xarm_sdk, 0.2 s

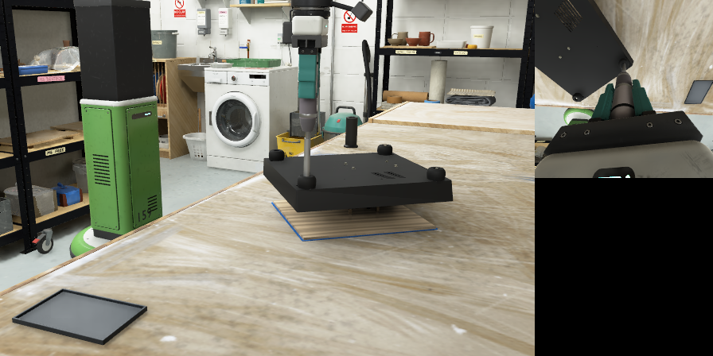R 719 -417 277, -1 0 -100, 26 -97 0, 31. Base. Camera 1099 -1311 375, -44 86 -26, 89 46 0
arm.set_servo_cartesian([718.9, -417.0, 276.9, -180.0, 0.8, 15.0])
arm.set_gripper_position(278)
base.move(0.0, 0.0, 0.0)

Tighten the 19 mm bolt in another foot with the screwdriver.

arm.set_servo_cartesian([718.3, -417.5, 273.8, -180.0, 1.0, 15.0])
arm.set_gripper_position(0)
